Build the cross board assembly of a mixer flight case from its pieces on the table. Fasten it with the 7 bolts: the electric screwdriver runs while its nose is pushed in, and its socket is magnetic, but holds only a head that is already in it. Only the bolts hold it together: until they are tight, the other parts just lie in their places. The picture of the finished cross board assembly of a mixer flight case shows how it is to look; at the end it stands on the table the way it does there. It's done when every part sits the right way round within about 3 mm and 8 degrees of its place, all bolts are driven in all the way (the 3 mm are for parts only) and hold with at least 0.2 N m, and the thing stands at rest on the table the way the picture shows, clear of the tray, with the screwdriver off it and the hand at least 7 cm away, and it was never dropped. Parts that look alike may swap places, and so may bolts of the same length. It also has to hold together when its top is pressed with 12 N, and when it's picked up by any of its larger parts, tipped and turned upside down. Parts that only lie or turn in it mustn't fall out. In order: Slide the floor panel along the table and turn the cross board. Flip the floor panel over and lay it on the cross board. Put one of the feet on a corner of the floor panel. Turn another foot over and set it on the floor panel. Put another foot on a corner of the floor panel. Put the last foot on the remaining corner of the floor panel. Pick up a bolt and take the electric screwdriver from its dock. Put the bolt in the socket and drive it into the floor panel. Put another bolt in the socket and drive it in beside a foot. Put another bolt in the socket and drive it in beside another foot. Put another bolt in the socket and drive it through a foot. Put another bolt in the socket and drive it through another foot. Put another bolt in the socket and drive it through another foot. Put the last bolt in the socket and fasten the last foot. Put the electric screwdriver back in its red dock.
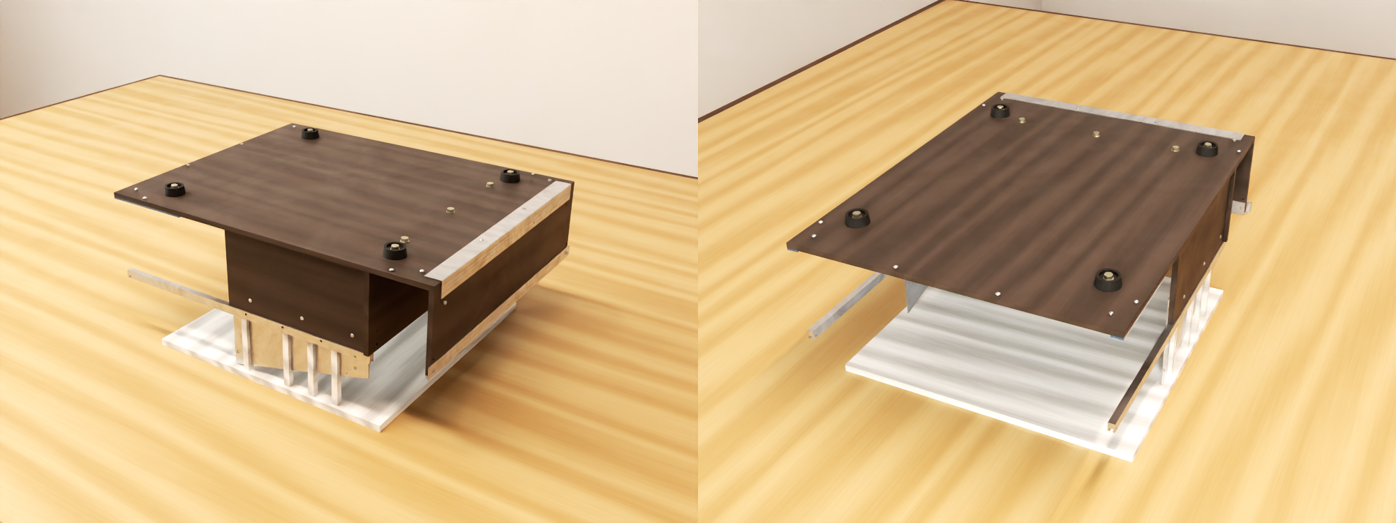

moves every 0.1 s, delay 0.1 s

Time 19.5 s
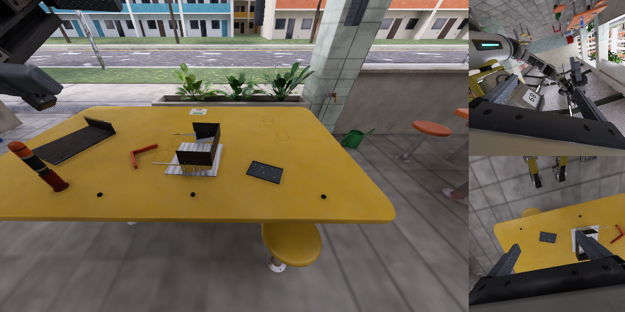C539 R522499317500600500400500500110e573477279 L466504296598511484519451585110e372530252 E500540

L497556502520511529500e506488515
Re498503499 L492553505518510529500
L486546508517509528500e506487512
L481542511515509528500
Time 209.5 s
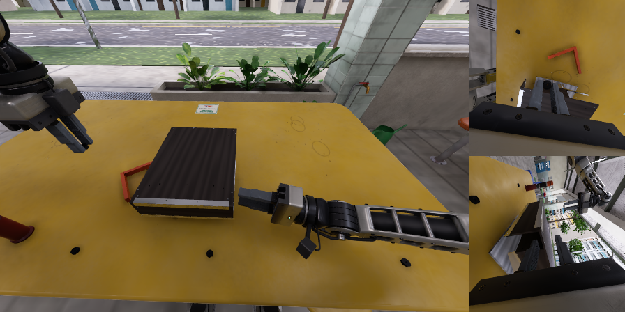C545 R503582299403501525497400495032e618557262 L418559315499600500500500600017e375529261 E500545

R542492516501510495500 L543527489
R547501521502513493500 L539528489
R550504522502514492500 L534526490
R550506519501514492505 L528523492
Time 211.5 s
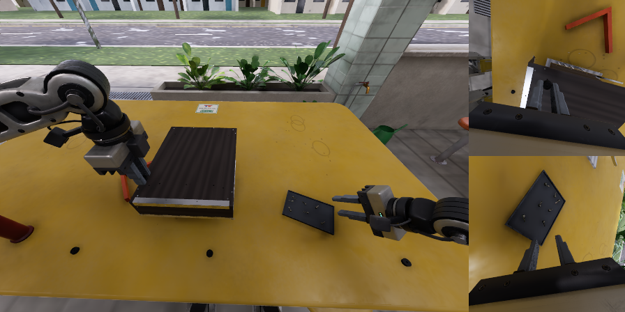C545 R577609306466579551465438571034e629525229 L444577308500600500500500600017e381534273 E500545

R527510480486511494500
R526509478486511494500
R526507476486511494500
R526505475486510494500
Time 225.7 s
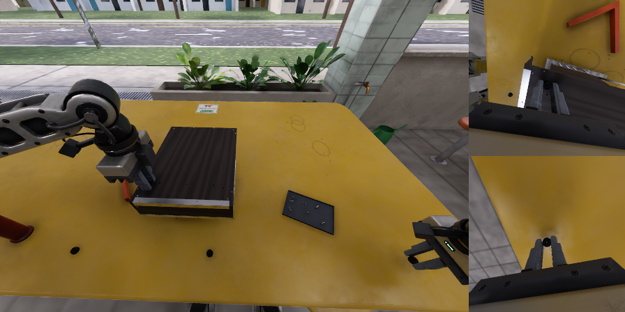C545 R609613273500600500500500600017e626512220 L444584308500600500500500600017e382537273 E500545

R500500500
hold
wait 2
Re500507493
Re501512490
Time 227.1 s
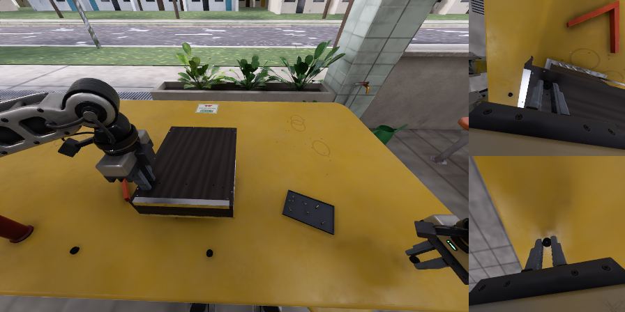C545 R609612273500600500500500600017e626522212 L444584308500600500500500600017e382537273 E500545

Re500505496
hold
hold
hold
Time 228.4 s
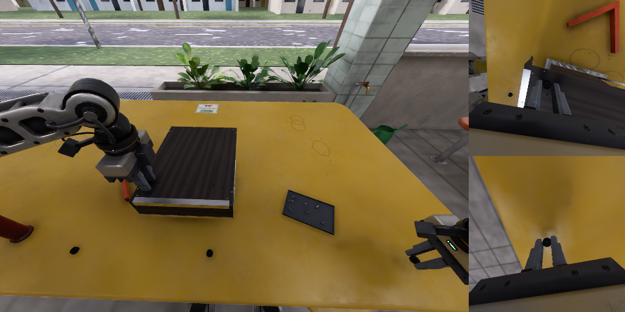C545 R609612273500600500500500600017e626525211 L444584308500600500500500600033e382537273 E500545

R481500508501500508500 L501493500
R474483510501500511500 L502486500500500499500
R468471511500500514500 L505483500500500495500
R463467512500500516500 L510482501500500490500
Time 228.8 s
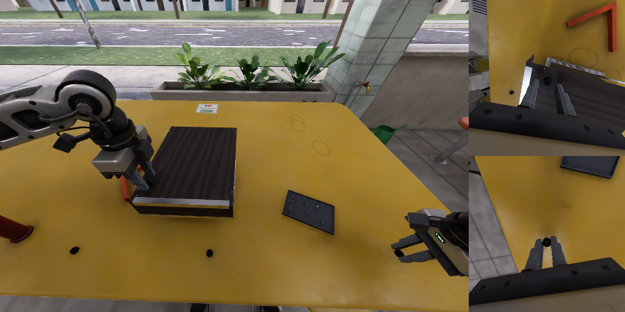C545 R599609276486599501500499600017e627526213 L445580308502600500500500600033e382536274 E500545

R462465513500500517500 L514482502500500486503
R462464512500500518500 L516482501500500484500
R462463513500500518500 L517482500500500483495
R462463514500500517500 L517481500500500482500
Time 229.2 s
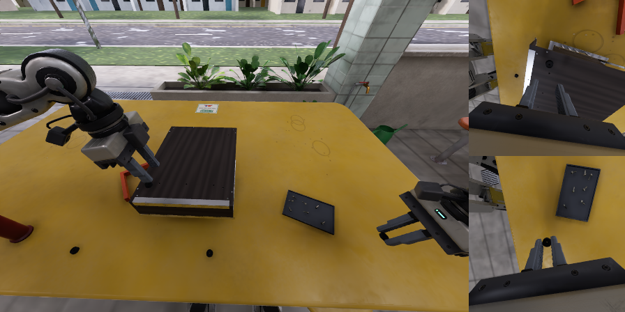C545 R583594282462592501500499600017e627527215 L451572309522597500500500600036e380534271 E500545

R461464513500500517500 L517481502500500481500
R461466512500499518500 L517481503500500481500
R461467513500500518500 L518480502500500482500
R460467515500500518500 L519479501500500482500
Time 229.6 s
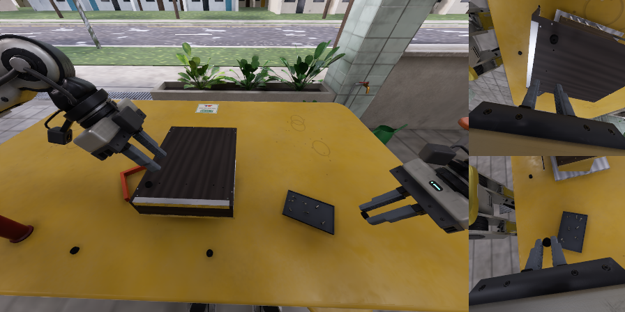C545 R566579287440580500500500600017e628528221 L459563310548588500500500600030e378535267 E500545

R459469516500500518500 L518479501500500482500
R458471516500500518500 L518479502500500482503e497500494
R457474516500500518500 L518479502500500482500
R455476517500500518500 L517479502500500482495
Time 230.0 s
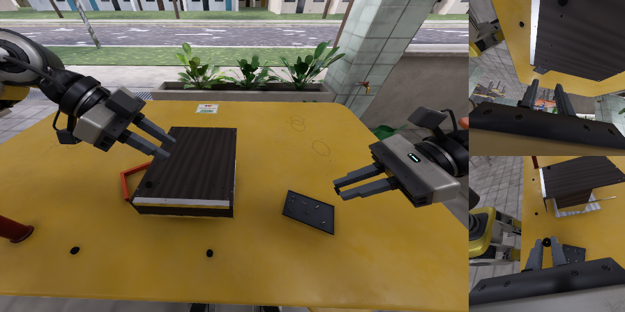C545 R548566294421561500500500600017e629530231 L467554310569572500500500600033e377536264 E500545

R453478518500501519500 L518483501500500481500
R452480518501501519500e495501537 L520488501500500481500
R451482517501501518500 L522493502500500482500
R451484516500500518500 L523497503500500482500
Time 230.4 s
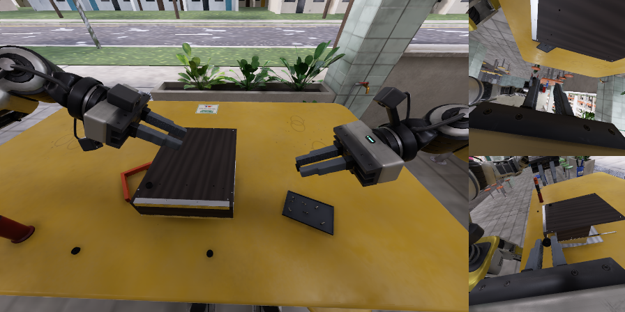C545 R528557302407538500500500600017e628532247 L475549311586550501500500600028e376539263 E500545

R454486516500500518500e486511541 L523500502500500482500
R457486517501501517500 L523500502500500482500
R463488515501501515500 L523500501500500482500
R469491513500501513500 L521500502500500482500
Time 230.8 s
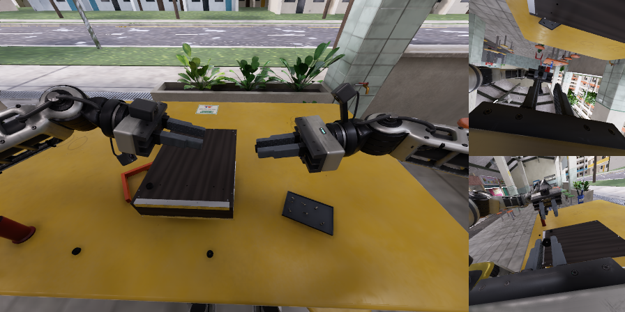C545 R508551308401513500500500600017e622536265 L485549312597526500500500600028e378546264 E500545

R477493510500501510500 L518499502500500485500
R484495506500500507500 L515499501500499488500
R492497503 L511499501500499491500
L507500500500500493500
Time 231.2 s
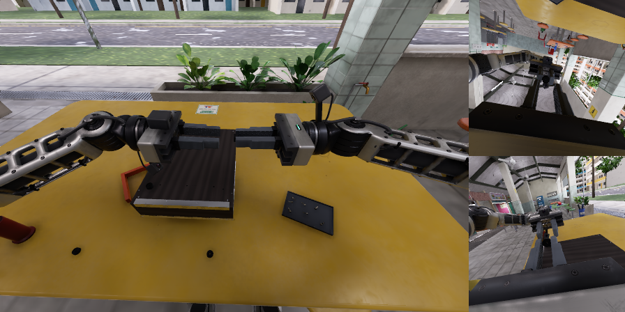C545 R499548312400500500500501600017e616544273 L492548312600505501499500600028e382556266 E500545

L504500500
hold
hold
hold
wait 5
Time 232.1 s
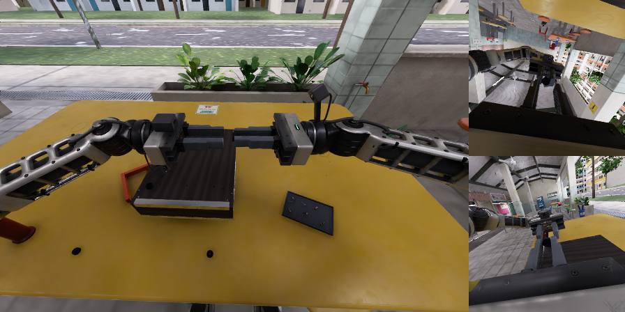C545 R499548312400500500500500600017e615545274 L494548313600501501499500600028e384560266 E500545

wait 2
L504500500
L509500499
L511500499
L509500499
L508500499
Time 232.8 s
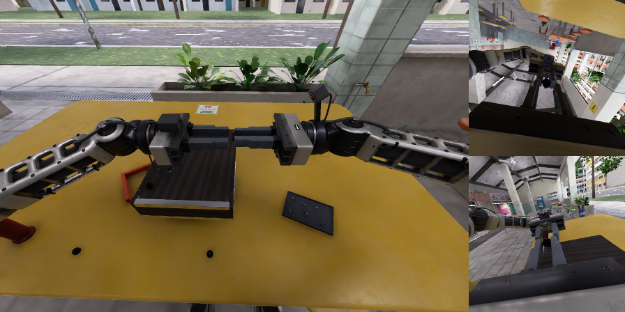C545 R499548312400500500500500600017e615545274 L497548312600501501499500600028e386560268 E500545

L507500500
hold
R499500500
L501500500500500500496
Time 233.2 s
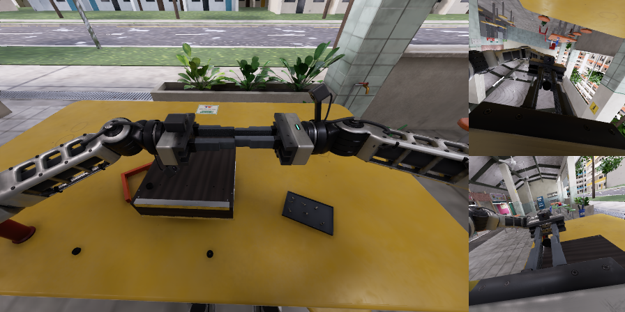C545 R499548312400500500500500600017e615545274 L499548312600501501499500600028e387561270 E500545

hold
L501500500500500500496
hold
L501500501499500500496
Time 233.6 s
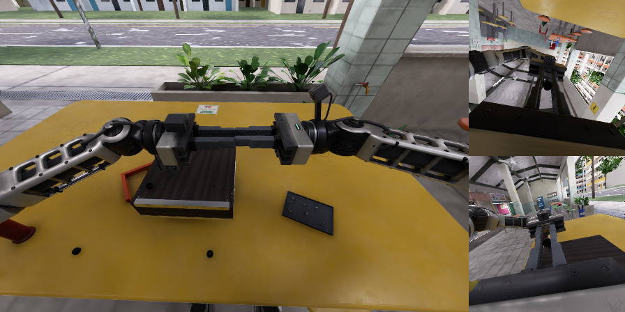C545 R499548312400500500500500600016e615545274 L499548312600501500500499600020e387561270 E500545

hold
L501500500500500500496
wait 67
L501500500500500500506
hold
hold
hold
hold
hold
hold
hold
hold
hold
hold
hold
hold
hold
hold
hold
hold
R499500499500500500515
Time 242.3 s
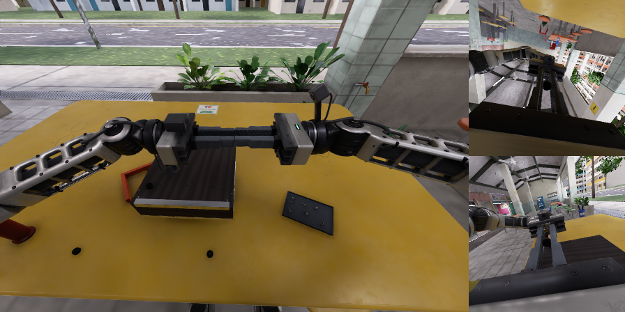C545 R499548312400500500500500600016e615545274 L499548312600501500500500600016e387561270 E500545

hold
hold
hold
L500500500
R506500500 L494500500
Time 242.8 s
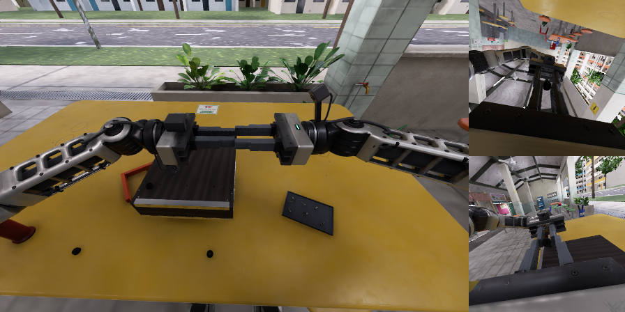C545 R499548312400500500500500600031e615545274 L499548312600501500500500600016e387561270 E500545

R513500499 L487500501
R510501494501498496500 L481500505500500504500
R500501486502494492504 L478501512500500509500
R489501479502492488500 L479501518500500513500
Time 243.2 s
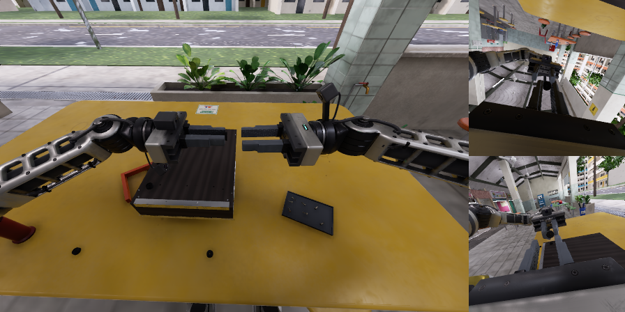C545 R502548310400504498498499600031e617543271 L493548314600505501499500600016e384559267 E500545

R482501475502491486500 L481502521500500516500
R480500473503490485500 L481502523500500518500
R480501473503490485500 L480502524500500519500
R480503473502490485500 L480502524500500519500
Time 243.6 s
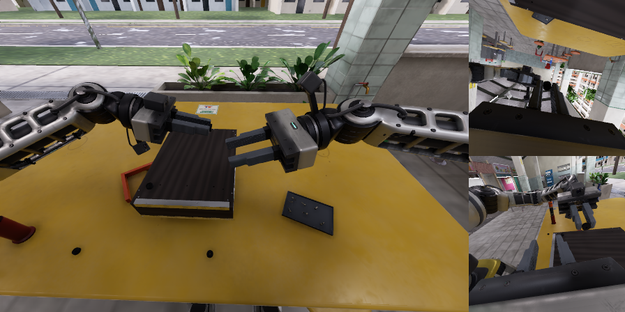C545 R495548299404524485483497599035e614533277 L485549323596528500500500600016e383550271 E500545

R480506473502490484503e476463523 L480502523500499518500
R480509474503490484500 L480504522500499518500
R481511475504490485496 L480507521500500518500
R482514476505490486500 L480509522500500519500
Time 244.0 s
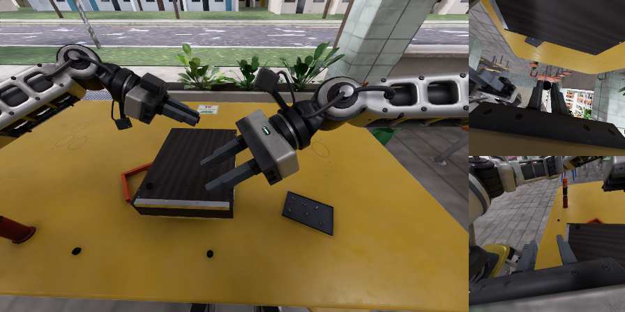C545 R486552288416546472468499595038e605518287 L476551333585553501499500600016e385542277 E500545

R482515477507490486500 L480511521500500519500
R486518481508490486500 L481513520500500518500
R492523486508490487500 L481515520501500518500
R498529492507490487500e467483508 L481517520501500519500
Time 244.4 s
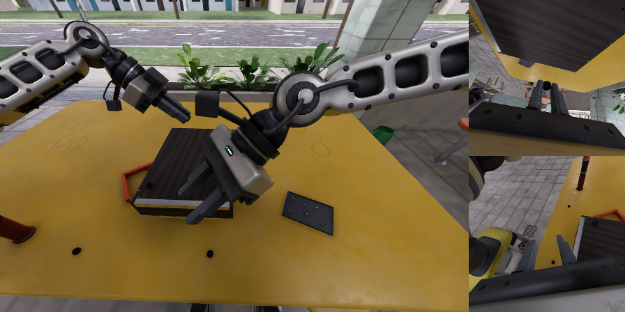C545 R480559279432566467454498589038e589505294 L467556342567574500500500600016e390536284 E500545

R502534496508490487500 L482518520500500519500
R503536499508490487500 L482520519500500518500
R503536500509490487500 L482520519500500518500
R501535500510490488500 L482520519500500518500
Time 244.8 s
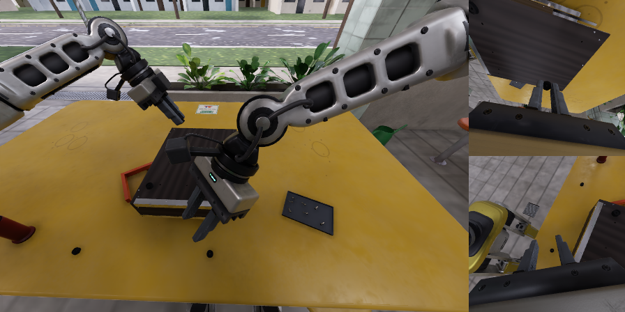C545 R480574277452581466441498581035e574500298 L459564350545589500500500600016e396532290 E500545

R501535500510490488503 L483520519501500519500
R502535500510491488500 L483520518501500518500
R502535501511491489496e454490496 L483520517500500517500
R502535500512490490500 L484516515500500515500
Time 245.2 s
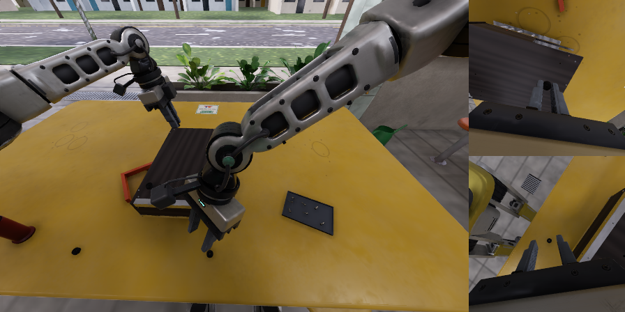C545 R481589277472592474429498571038e557497299 L451573358519598500500500600016e404530296 E500545

R502535500512490490500 L487513512501500513500
R503533500512490491500e456503493 L490510509501500510500
R502532500512490491500e463511496 L493507506500500507500
R502528501510492492500e470516498 L496504503500500504500
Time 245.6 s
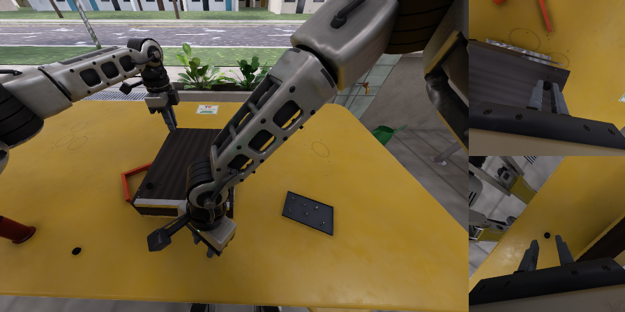C545 R482604277489599488419498558033e537496296 L446578363502600500500500600016e411529299 E500545

R501523502508493493500e477516499
R500516502507495495500e484513499
R500511501505497497500
R500506500502498498500
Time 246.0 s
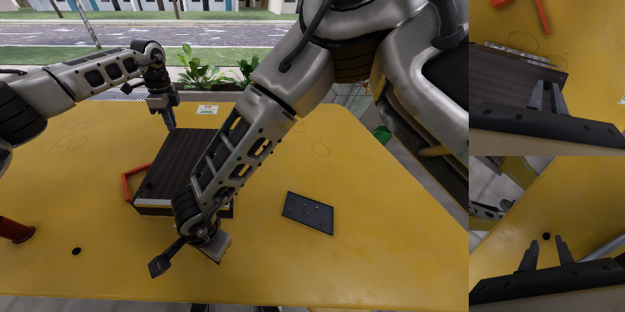C545 R482613278499600499414499550033e527502296 L445579364499600500500500600016e412529300 E500545

R500502500
R500500500500500500500
hold
hold
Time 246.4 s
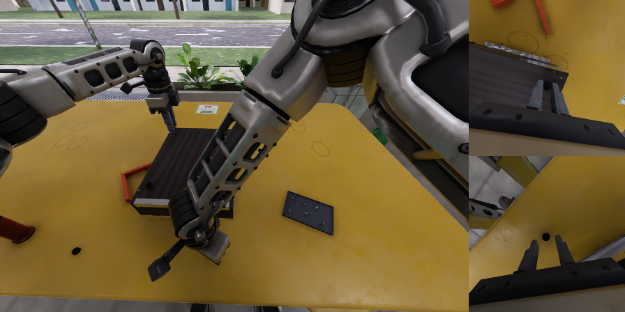C545 R482614278500600500413500550033e525503295 L445579364500600500500500600016e412529300 E500545

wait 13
R500501500e502504503 L500501500
R501506499e504511506 L501507500
R502511499e505516508 L501513500
R502513500e504517507 L501514500
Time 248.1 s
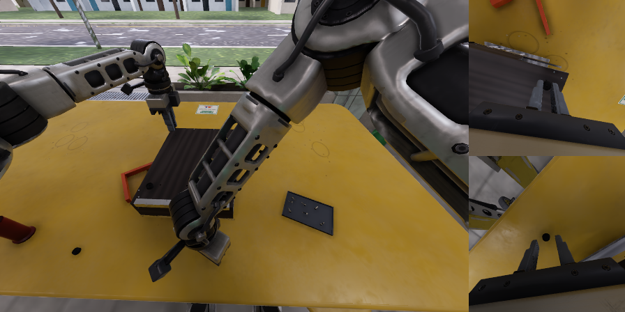C545 R482615278500600500413500549033e526505297 L445580364500600500500500600016e412529300 E500545

R501511501e502514506 L500510500e499501500
R500509501e502513505 L500507500
R499507501 L500505500
R500505500
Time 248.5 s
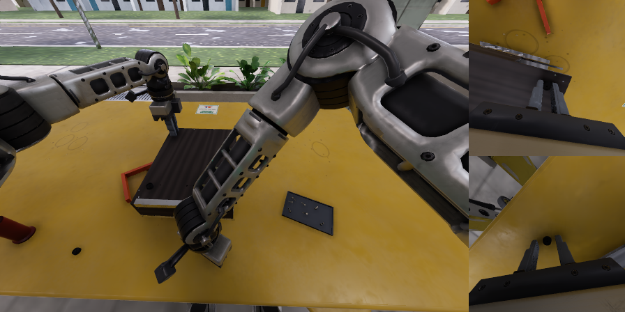C545 R483620278500600500413500550033e527512300 L446585364500600500500500600016e412531300 E500545

hold
hold
hold
Re502503502
R500500500
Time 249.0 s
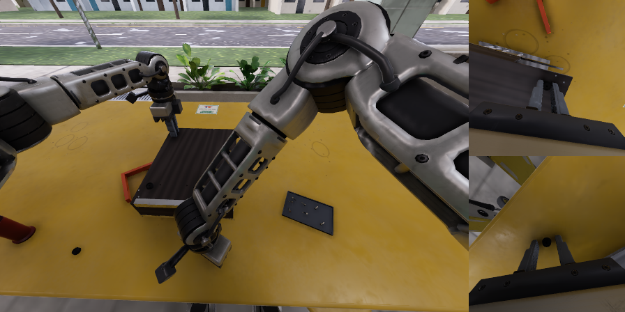C545 R483621278500600500413500550033e527513300 L446585364500600500500500600016e412531300 E500545

R500498500e506504503
R500497500500500500496
hold
R500499500500500500496
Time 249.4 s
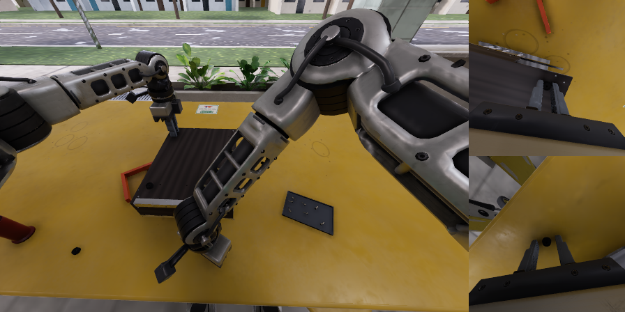C545 R483620278500600500413500550029e529514301 L446585363500600500500500600016e412531300 E500545

hold
R500500500500500500496
hold
R500500500500500500496
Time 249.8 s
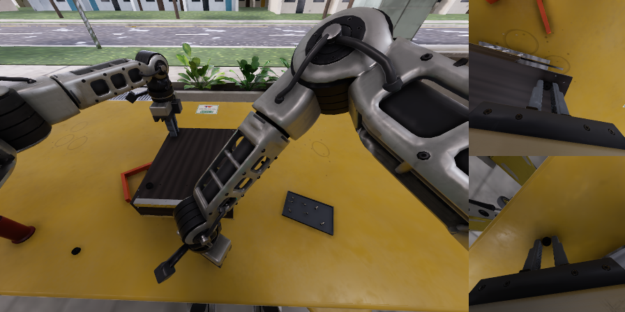C545 R483620278500600500413500550021e529514301 L446585364500600500500500600016e412531300 E500545

hold
R500500500500500500496
hold
R500500500500500500496
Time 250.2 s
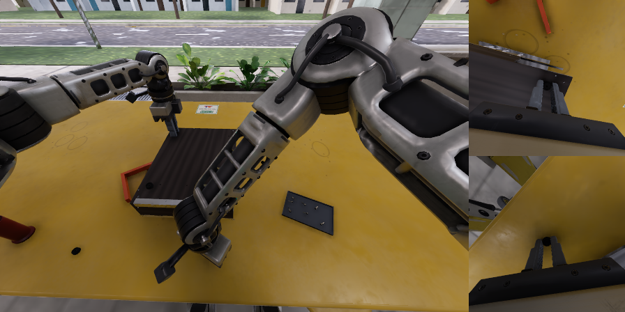C545 R483620278500600500413500550016e529514301 L446585364500600500500500600016e412531300 E500545

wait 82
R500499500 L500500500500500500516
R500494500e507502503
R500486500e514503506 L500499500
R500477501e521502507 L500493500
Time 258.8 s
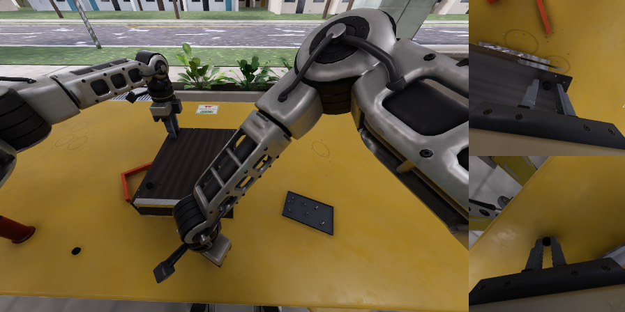C545 R483619278500600500413500550016e530514301 L446585364500600500500500600032e412531300 E500545

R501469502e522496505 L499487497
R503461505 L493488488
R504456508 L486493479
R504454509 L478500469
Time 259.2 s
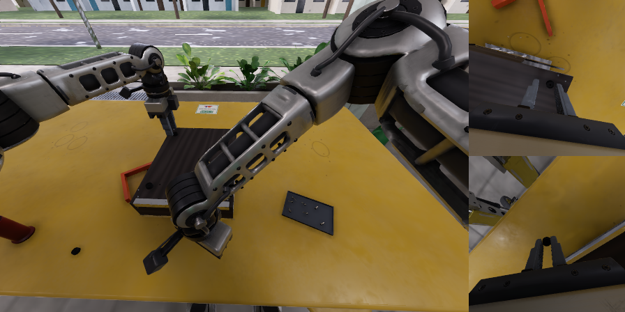C545 R483603279499600500413499550016e539511303 L444581360499600500500500600032e409529298 E500545

R503453509 L474502462
R502452509 L472504458
R501452509 L472505457500500500504
R502453509 L472506457
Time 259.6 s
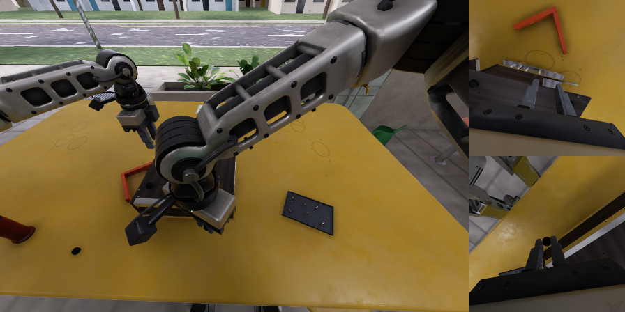C545 R485582283499600500413500550016e549501301 L433582344500600501500499600035e393530287 E500545

R503455511 L472506458499500500497
R505464519e515487494 L472507459
R507477528 L472507459
R509500532 L473509460
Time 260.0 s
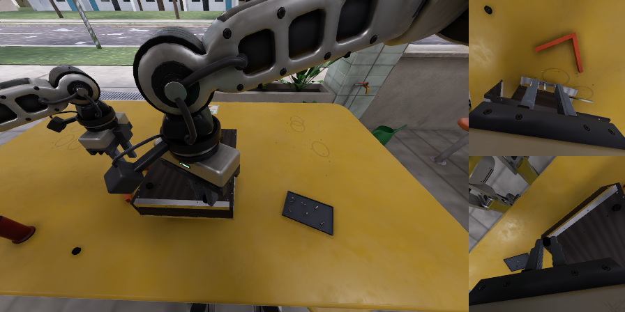C545 R487565290499600500413500549016e556495298 L421585326499600501500499600033e379532270 E500545

R509521532 L473510461
R507530527 L473510461
R505528520 L473509461
R504521513 L473510461
